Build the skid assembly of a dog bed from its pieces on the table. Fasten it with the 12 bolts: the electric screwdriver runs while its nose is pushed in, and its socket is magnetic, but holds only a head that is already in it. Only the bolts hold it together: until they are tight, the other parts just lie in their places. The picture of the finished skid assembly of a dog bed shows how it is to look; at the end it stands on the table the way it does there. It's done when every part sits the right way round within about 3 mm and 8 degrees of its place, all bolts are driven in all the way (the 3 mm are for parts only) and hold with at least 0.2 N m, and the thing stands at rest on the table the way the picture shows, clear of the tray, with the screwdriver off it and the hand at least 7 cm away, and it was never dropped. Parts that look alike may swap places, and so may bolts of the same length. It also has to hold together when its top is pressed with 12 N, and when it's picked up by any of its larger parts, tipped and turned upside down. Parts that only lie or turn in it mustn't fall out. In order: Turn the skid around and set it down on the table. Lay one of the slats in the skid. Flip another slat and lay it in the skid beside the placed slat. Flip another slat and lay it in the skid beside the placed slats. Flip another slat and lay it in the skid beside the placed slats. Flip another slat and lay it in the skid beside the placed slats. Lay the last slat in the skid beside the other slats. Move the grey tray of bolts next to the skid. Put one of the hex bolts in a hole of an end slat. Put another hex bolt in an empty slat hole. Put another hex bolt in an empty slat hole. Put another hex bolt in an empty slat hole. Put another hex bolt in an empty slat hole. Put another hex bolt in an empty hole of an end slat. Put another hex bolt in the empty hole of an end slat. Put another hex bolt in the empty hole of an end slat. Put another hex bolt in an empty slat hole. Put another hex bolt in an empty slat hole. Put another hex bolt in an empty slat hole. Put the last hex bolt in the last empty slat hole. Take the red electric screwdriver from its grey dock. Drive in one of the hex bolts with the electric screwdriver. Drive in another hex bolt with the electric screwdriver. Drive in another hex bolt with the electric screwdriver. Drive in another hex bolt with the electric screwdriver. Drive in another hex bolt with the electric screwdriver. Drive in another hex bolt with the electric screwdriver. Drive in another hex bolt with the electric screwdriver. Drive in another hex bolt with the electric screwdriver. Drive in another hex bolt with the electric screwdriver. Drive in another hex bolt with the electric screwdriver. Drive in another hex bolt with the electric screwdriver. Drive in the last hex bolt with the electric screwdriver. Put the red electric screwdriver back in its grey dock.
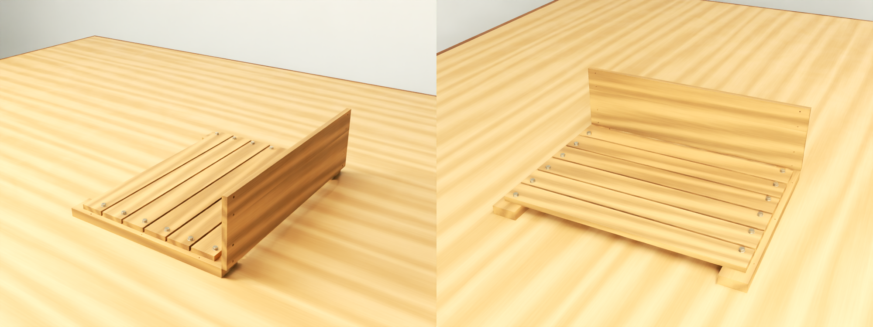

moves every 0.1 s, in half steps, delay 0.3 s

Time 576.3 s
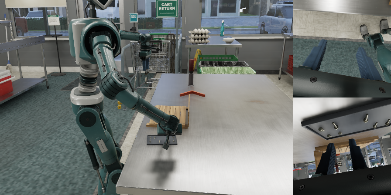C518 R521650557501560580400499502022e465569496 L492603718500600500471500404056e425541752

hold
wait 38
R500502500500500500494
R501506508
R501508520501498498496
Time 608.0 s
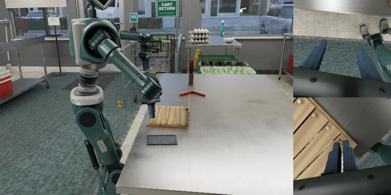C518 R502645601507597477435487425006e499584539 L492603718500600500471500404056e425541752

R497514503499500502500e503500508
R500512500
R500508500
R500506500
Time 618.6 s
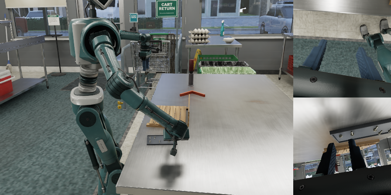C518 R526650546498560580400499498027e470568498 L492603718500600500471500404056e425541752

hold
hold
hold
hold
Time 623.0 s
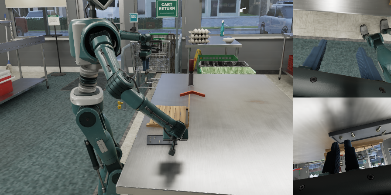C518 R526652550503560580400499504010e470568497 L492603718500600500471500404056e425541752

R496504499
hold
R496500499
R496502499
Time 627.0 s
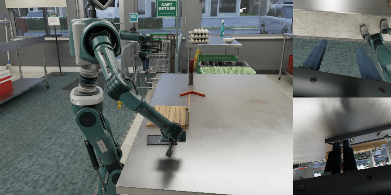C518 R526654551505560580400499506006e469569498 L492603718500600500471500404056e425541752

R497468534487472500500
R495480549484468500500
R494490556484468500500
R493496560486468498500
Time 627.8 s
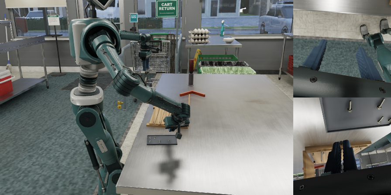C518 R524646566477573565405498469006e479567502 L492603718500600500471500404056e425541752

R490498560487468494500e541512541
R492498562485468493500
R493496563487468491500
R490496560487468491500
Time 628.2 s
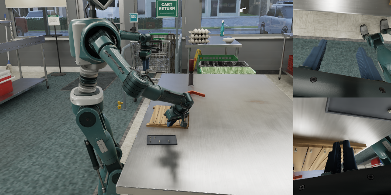C518 R522645579466581548416497447006e488571510 L492603718500600500471500404056e425541752

R489496559488468490500
R490498560488468490500
R491498563488468490500
R491498563489468488500
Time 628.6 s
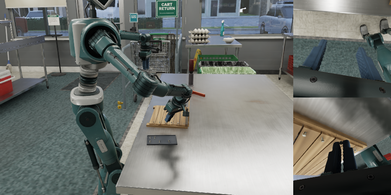C518 R521644593462588530431495428006e497574522 L492603718500600500471500404056e425541752

R490498560490468487500
R489496559493468486500
R489496562493466486500e526496568
R489496562492466485500
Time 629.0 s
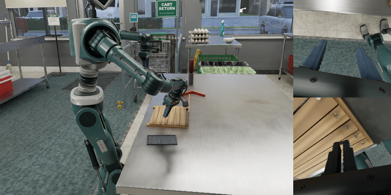C518 R519644607465593513451493413006e504576536 L492603718500600500471500404056e425541752

R491494563492468485500
R488494560495468485500
R489496559497468485500
R489498559497468485500
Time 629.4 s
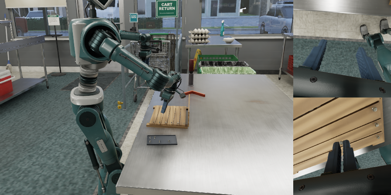C518 R516643620474597499474492404006e509576552 L492603718500600500471500404056e425541752

R491498563497468485500
R491498563499468483500
R489500562499468483500
R489498562502468483500e496486563
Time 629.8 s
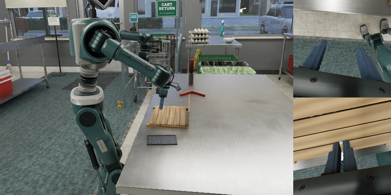C518 R514642634487599491497491400006e511575567 L492603718500600500471500404056e425541752

R490496560503468484500
R492496559503468484500
R490496560503468484500
R490498560506468484500
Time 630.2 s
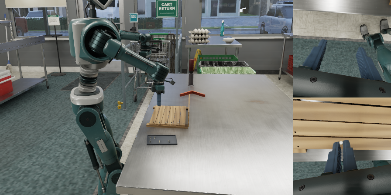C518 R512642648502599489521489403006e510573581 L492602718500600500471500404056e425541752

R490502560506468484500
R492510549506470487500
R494518532508474488500
R497516516505482491500
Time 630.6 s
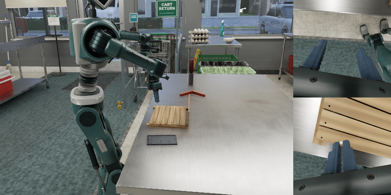C518 R510642661516599495543488410006e506571592 L492603718500600500471500404056e425541752

R498508506
hold
hold
hold
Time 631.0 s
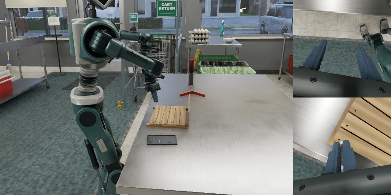C518 R509644667524597502556487418006e505572594 L492603718500600500471500404056e425541752

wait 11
R498506499
R496514499502500501500
R496518499503500503500
R497518500
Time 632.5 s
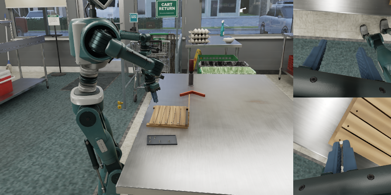C518 R508645667524597501556487418006e504572594 L492603718500600500471500404056e425541752

R498516499e500500500
R498510499
R500506500
hold
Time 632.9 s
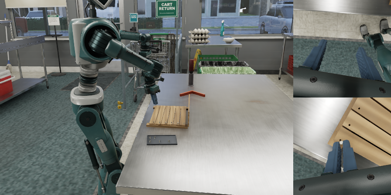C518 R508649667523597503556489418006e504574594 L492603718500600500471500404056e425541752

R500504500
hold
hold
hold
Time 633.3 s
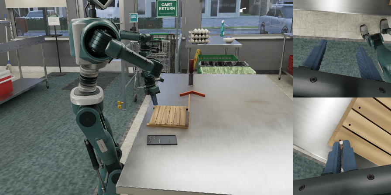C518 R508649667523597503556489418006e504574594 L492602718500600500471500404056e425541752

hold
hold
hold
hold
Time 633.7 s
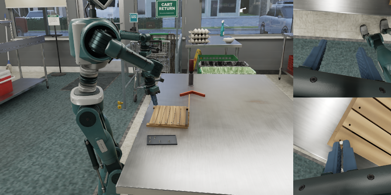C518 R508649667523597503556489418006e504574594 L492603718500600500471500404056e425541752

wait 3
R502504501
hold
hold
R502506501
R503506503
hold
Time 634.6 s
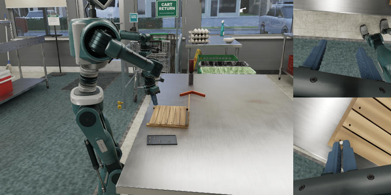C518 R508649667523597503556489418006e504574594 L492603718500600500471500404056e425541752

R505506504
hold
R506506502
R506506502
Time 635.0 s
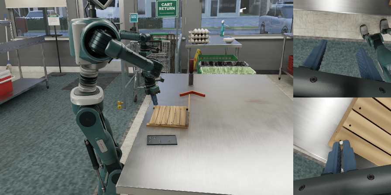C518 R508649668523597502556489418006e504574595 L492602718500600500471500404056e425541752

R506504502
R504500501503500497500
R503500500507500492500
R500502497509500487500
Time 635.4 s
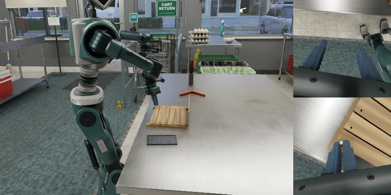C518 R509650668523597503556489418006e503574595 L492603718500600500471500404056e425541752

R497502497510500485500
R498502499512500486500
R498502499509500487500
R498502499506500490500
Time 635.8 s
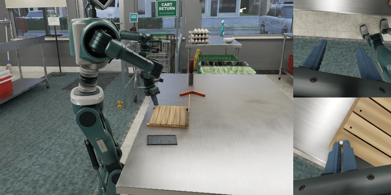C518 R509650668531595509555490417006e504575592 L492603718500600500471500404056e425541752

hold
hold
hold
hold
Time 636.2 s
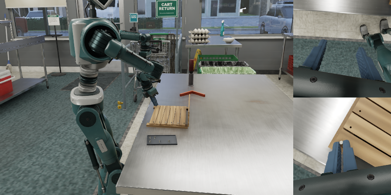C518 R508651668538592514555490417006e504576590 L492603718500600500471500404056e425541752

hold
hold
hold
hold
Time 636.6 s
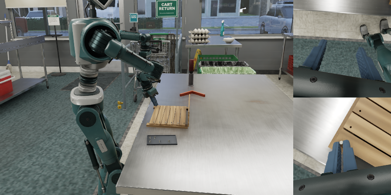C518 R508651668538592514555490417006e504576591 L492603718500600500471500404056e425541752

hold
hold
hold
hold
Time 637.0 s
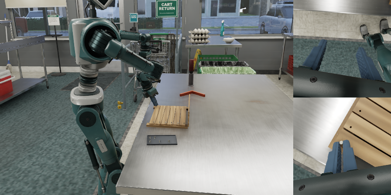C518 R508651668538592514555490417006e504576591 L492603718500600500471500404056e425541752

hold
hold
hold
hold
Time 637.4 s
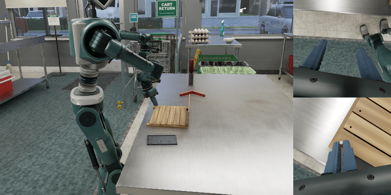C518 R508651668538592514555490417006e504576591 L492603718500600500471500404056e425541752

hold
hold
hold
hold
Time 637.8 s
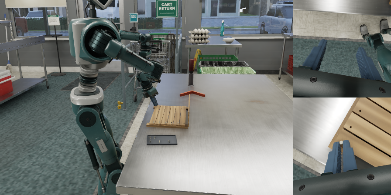C518 R508651668538592514555490417006e504576591 L492603718500600500471500404056e425541752

hold
hold
hold
hold
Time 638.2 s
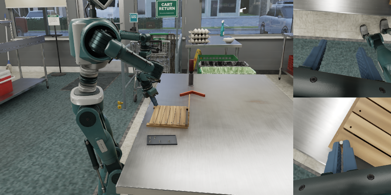C518 R508651668538592514555490417006e504576591 L492603718500600500471500404056e425541752

hold
hold
hold
hold
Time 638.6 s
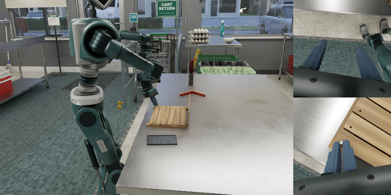C518 R508651668538592514555490417006e504576591 L492603718500600500471500404056e425541752

hold
hold
hold
hold
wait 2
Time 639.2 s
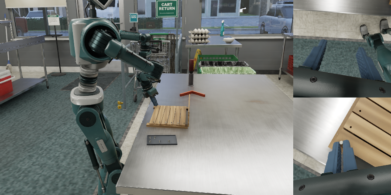C518 R508651668538592514555490417006e504576591 L492603718500600500471500404056e425541752

hold
hold
hold
hold
hold
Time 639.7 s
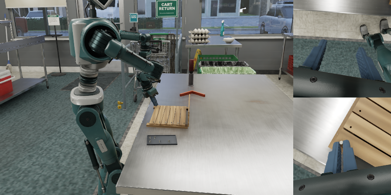C518 R508651668538592514555490417006e504576591 L492603718500600500471500404056e425541752

hold
hold
R500500500500500500514
R500500500500500500507
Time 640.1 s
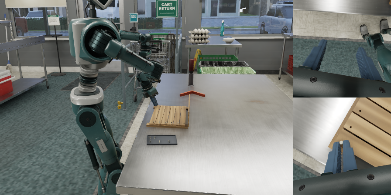C518 R508651668538592514555490417006e504576591 L492603718500600500471500404056e425541752

hold
hold
R500498500
R500482500499500502500
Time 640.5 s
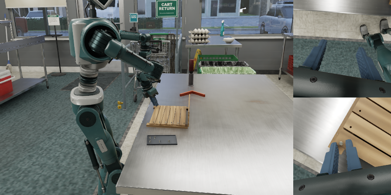C518 R508651668538592514555490417013e504576591 L492603718500600500471500404056e425541752

R500464497497498503500
R504454477496498507506e529472475
R511454451497496510507
R516464426495496512500
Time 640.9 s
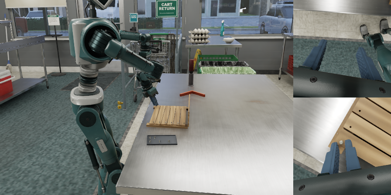C518 R508648668537592513555490417013e505574590 L492603718500600500471500404056e425541752

R517476409495496512504
R520482404495496509500e527474407
R522484400496498507504
R522486400495498509500
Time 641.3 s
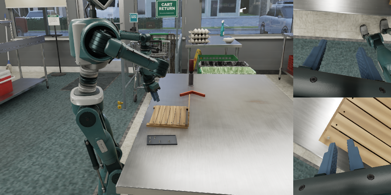C518 R511639655529595512558492419024e513569575 L492603718500600500471500404056e425541752

R518484402495496509504e507470406
R517482404495496509500
R518482402495498509504
R517484401495498509500
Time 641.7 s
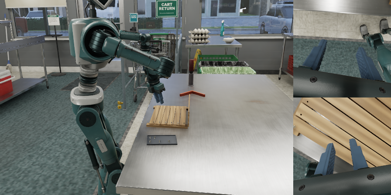C518 R515635633523597510561493421032e516563553 L492603718500600500471500404056e425541752

R515488400495496509505e478464409
R516488398495496509500
R519484398496498507504
R521482399496498507500
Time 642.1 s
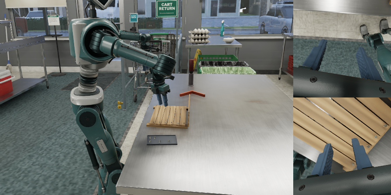C518 R519631611516598507563495423040e513555532 L492603718500600500471500404056e425541752

R523482403495498509504
R520484404495498509500e456466438
R518484402495498509504
R520482404495496509500
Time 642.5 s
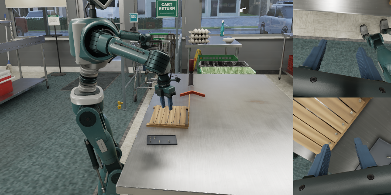C518 R523628589510599505565497424049e503548514 L492603718500600500471500404056e425541752

R520484406493496508503
R519486416495498506500
R515488431496500505500
R507494458497500503500
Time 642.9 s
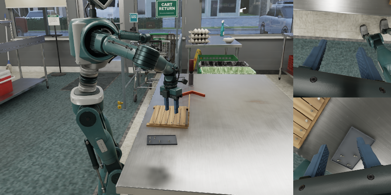C518 R527624567504600502567499426056e492542502 L492603718500600500471500404056e425541752

R502498486
hold
hold
hold
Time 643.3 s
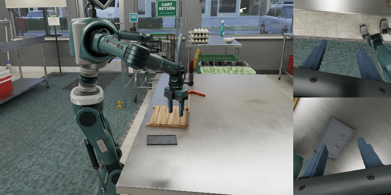C518 R530622555501600500568499426056e487541498 L492603718500600500471500404056e425541752

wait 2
B500498499
B498494496
B496487492
B495481488
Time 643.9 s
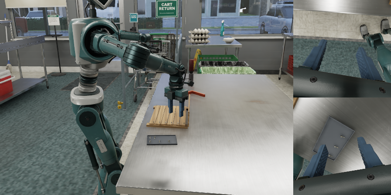C518 R530622555501600499567499426056e487541498 L492603718500600500471500404056e425541751

B494476485
B492472483
B491469481
B491467479
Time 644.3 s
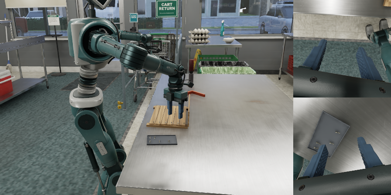C518 R528622545501600499565499424056e483541488 L494603709500600500468500405056e430541743

B491466478
B491467479
B491468480
B492471482
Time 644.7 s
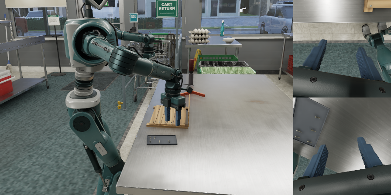C518 R522622524501600499561499420056e474541469 L499603690500600500462500407056e437541727

B493476485
B494481488
B496486491
B498492495
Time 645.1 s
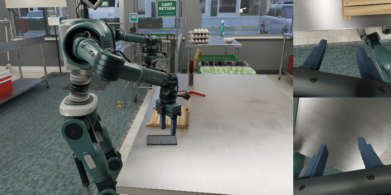C518 R516622504501600500556499417056e465541453 L502602670500600500457500410056e442541713

B500496498
R502500501 B500495497
B499490493
B498484490
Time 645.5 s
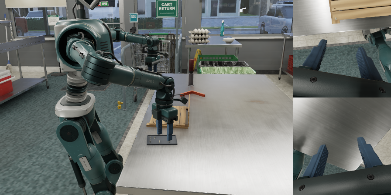C518 R513622496501600500554499416056e461541448 L503602663500600500455500411056e444541708

B498478487
B498473484
B497469481
B496467479
